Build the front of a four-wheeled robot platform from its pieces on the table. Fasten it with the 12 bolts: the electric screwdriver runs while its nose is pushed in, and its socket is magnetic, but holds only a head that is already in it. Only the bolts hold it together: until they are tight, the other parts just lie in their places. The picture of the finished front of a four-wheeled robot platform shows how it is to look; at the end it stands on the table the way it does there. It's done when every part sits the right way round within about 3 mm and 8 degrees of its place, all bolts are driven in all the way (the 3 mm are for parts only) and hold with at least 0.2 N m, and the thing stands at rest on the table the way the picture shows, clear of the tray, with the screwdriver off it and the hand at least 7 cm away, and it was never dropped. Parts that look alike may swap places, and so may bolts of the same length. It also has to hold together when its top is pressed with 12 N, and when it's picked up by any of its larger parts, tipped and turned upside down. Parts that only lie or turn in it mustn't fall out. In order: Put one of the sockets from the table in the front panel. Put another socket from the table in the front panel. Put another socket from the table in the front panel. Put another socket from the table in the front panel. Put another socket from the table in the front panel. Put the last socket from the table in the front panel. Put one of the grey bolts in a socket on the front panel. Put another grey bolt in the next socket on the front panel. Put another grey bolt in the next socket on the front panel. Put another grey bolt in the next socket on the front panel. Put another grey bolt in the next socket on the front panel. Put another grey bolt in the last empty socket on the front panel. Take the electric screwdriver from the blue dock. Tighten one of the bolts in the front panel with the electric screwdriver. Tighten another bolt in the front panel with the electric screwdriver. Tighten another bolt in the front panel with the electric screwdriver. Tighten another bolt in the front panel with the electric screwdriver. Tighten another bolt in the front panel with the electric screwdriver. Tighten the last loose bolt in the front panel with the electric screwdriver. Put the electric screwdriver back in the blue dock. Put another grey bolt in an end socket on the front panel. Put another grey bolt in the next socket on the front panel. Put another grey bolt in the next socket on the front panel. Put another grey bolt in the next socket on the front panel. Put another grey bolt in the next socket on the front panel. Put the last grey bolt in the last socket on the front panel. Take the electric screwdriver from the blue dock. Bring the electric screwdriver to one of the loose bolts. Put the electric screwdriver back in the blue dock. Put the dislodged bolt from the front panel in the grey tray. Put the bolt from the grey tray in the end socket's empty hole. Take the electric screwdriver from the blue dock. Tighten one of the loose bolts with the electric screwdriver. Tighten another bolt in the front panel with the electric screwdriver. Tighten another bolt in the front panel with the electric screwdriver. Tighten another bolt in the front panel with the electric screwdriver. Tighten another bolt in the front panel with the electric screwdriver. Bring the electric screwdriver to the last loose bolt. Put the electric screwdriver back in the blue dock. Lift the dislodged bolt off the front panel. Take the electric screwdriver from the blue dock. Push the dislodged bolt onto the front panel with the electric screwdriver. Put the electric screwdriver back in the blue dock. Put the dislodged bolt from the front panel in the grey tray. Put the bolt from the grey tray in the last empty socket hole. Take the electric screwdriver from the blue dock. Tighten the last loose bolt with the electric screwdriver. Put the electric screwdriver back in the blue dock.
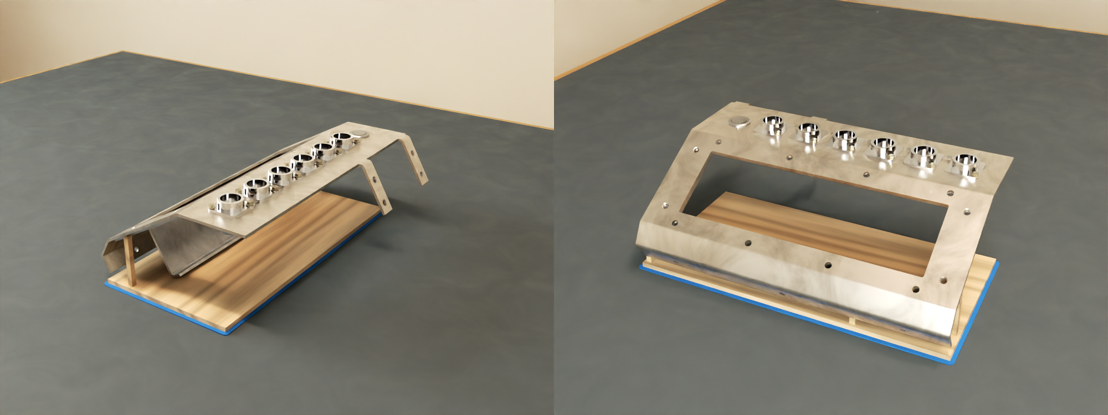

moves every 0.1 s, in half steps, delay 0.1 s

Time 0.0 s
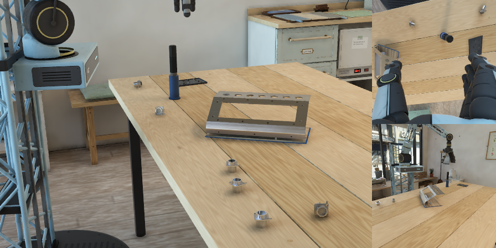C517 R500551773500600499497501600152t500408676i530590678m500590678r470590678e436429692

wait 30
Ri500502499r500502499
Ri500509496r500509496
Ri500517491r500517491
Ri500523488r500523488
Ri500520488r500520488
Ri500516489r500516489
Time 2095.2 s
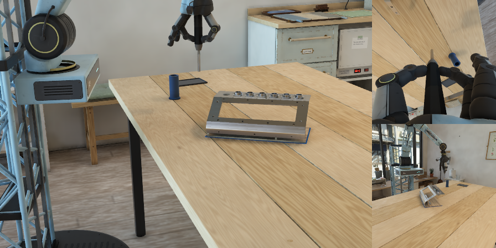C517 R508578756499599514406494535021t500474658i530595677m500519660r470595676e448442674

R452502567502484501500
R453502565502488501500
R453502565500492500500
R454504568
R453504565
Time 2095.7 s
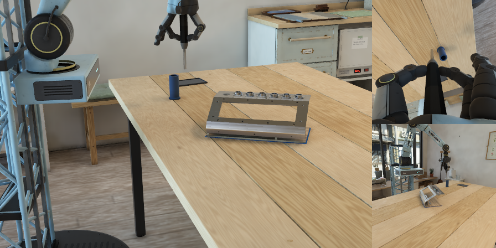C517 R495580774498599513403495523021t500474658i530595677m500519660r470595676e450444682

R458506559
R467508548
R479508532
R487504515
R493500505
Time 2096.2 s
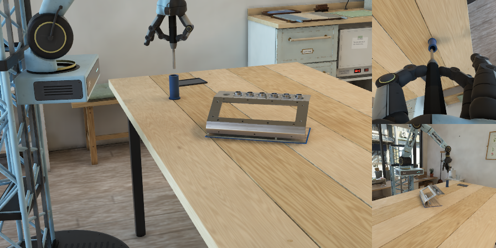C517 R486582788498599513403495523021t500474658i530595677m500519660r470595676e452446691

hold
hold
hold
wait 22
R500500500
R503510497e501500506
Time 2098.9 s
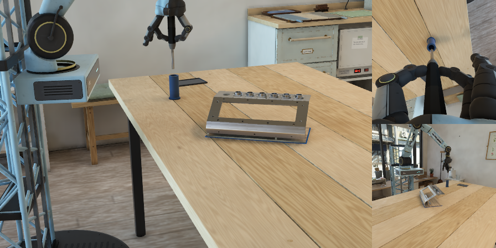C517 R485582789498599514403495523021t500474658i530595677m500519660r470595676e452446692

R504518495503500500500
R501524496
R500530497
R499538502
R497546500
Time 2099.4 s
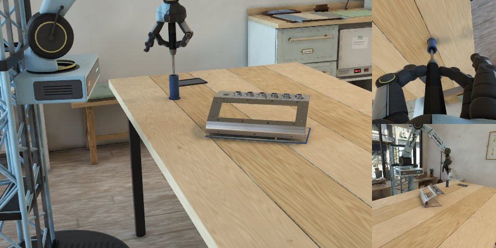C517 R485589788498599515403494523021t500474658i530595677m500519660r470595676e454448693

R500550497
R498552496
R498548499
R498540499
R500528497
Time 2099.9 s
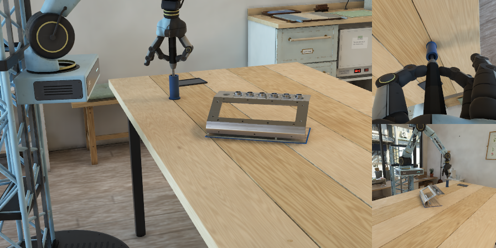C517 R485603788497599515403494523021t500474658i530595677m500519660r470595676e460453699

R501520498
R501508498
hold
hold
R500498500
